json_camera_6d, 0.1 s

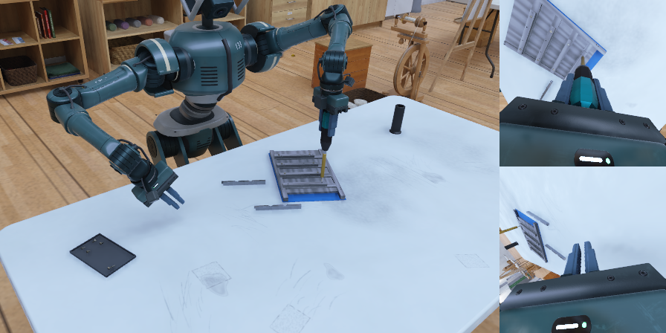R -196 96 1254, 50 55 67, -69 72 -7, 9. L 232 -111 1395, -2 87 50, 48 45 -75, 33. Base. Camera 1575, 3 -86 -50
{"right": {"position": [-0.196, 0.096, 1.254], "rotation": [0.523, 0.429, -0.737, -0.692, 0.718, -0.074], "gripper": 0.009}, "left": {"position": [0.232, -0.111, 1.395], "rotation": [0.875, -0.229, 0.426, 0.483, 0.445, -0.754], "gripper": 0.033}, "base": [0.000, 0.000, 0.000]}

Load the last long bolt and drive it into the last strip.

{"right": {"position": [-0.212, 0.109, 1.240], "rotation": [0.402, 0.516, -0.757, -0.796, 0.605, -0.010], "gripper": 0.009}, "left": {"position": [0.233, -0.112, 1.396], "rotation": [0.874, -0.228, 0.429, 0.485, 0.444, -0.753], "gripper": 0.000}, "base": [0.000, 0.000, 0.000]}
